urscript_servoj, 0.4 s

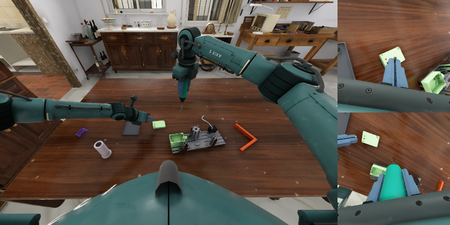R joints 91 14 -79 65 -94 100 8, 557 -70 261, 0 0 -100, 68 -73 0, 36. L joints 86 42 -117 98 63 -19 -129, 538 102 83, 45 -52 -73, -48 -83 29, 2. Torso joints 393. Base. Head 0 45. Camera 111 0 563, 71 0 -71, 0 -100 0
servoj([1.5873, 0.2493, -1.3830, 1.1407, -1.6337, 1.7498, 0.1389]) # right
rq_move(172) # right
servoj([1.5041, 0.7305, -2.0440, 1.7056, 1.0943, -0.3378, -2.2514]) # left
rq_move(251) # left
set_torso([0.393])
set_base([0.000, 0.000, 0.0000])
set_head([-0.0007, 0.7867])

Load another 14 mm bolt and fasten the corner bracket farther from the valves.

servoj([1.5727, 0.1910, -1.3980, 1.0213, -1.6581, 1.7164, 0.1871]) # right
rq_move(254) # right
servoj([1.3095, 0.5200, -2.0183, 1.3702, 0.8193, 0.2462, -2.3957]) # left
rq_move(255) # left
